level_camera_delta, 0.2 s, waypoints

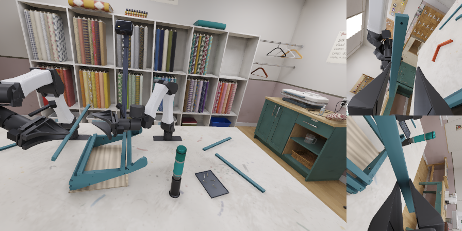R -359 313 497, 90 43 -1, 42 -89 -17, 18. L -321 310 641, -89 -10 -44, -20 96 18, 44. Camera 556, 4 37 93, 99 -11 0

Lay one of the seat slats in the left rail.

R509496504502497492490 L501486514498505508500
